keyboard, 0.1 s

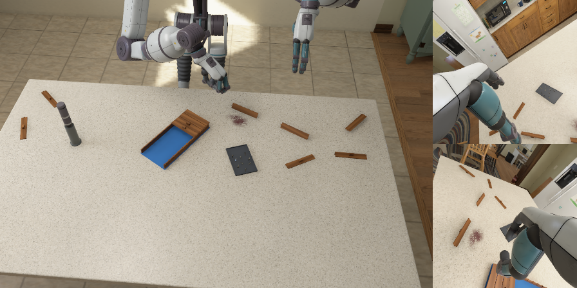R 2 1181 1263, -2 100 -1, 75 1 -66, 16, tips 24 32 133, 26 84 135, 9 54 92. L 300 936 1181, -1 100 0, 8 0 100, 119, tips 21 14 152, 30 -130 154, 6 -130 154. Base. Camera 1376, 1 77 63, 100 -1 0

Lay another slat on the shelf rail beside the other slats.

R> a3 f1 e1
